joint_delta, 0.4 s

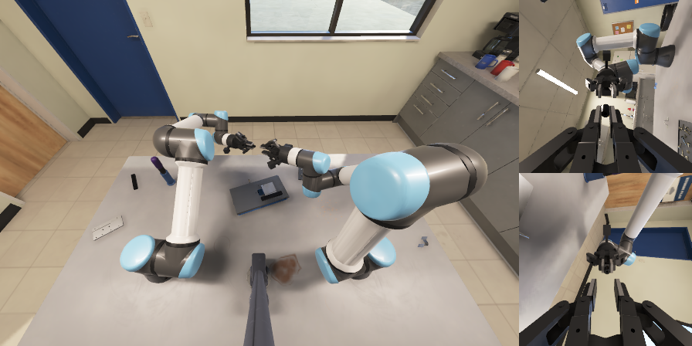R joints 14 9 137 212 56 76, 491 -39 1028, 60 72 -35, 22 26 94, 26. L joints 6 57 57 -9 38 63, 558 39 994, -60 -72 35, -23 -26 -94, 12. Camera -86 -1 1616, 60 -1 -80, -1 -100 0

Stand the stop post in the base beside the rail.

R506518490513503508500 L500499501501500500497
